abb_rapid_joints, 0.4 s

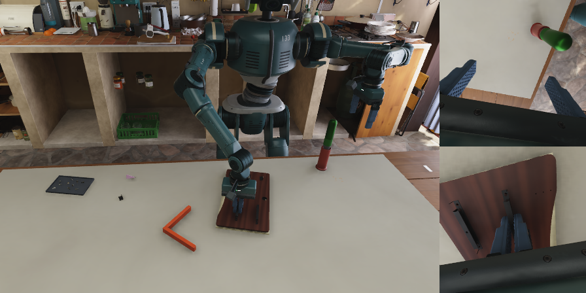R joints 84 19 -126 64 -77 53 57, 538 -163 788, 0 1 -100, -24 -97 -1, 7. L joints 87 71 -79 122 -87 98 -40, 372 299 1048, 0 0 -100, -100 1 0, 108. Torso joints 443. Base. Camera 1274 -316 1543, -83 10 -55, 10 99 2
T_ROB_R: MoveAbsJ [83.6,18.9,-126.3,63.9,-77.1,52.9,56.7], vmax, fine, tool0;
T_ROB_R: g_MoveTo 6.8;
T_ROB_L: MoveAbsJ [87.1,71.3,-78.9,121.9,-86.5,97.5,-39.7], vmax, fine, tool0;
T_ROB_L: g_MoveTo 107.6;
Set_torso [442.7];
Set_base [0.0,0.0,0.0];

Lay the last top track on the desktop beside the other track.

T_ROB_R: MoveAbsJ [83.2,18.7,-126.3,63.4,-77.1,52.7,56.5], vmax, fine, tool0;
T_ROB_R: g_MoveTo 4.5;
T_ROB_L: MoveAbsJ [87.1,71.2,-79.0,121.8,-86.5,97.5,-39.7], vmax, fine, tool0;
Set_base [0.2,0.0,0.0];
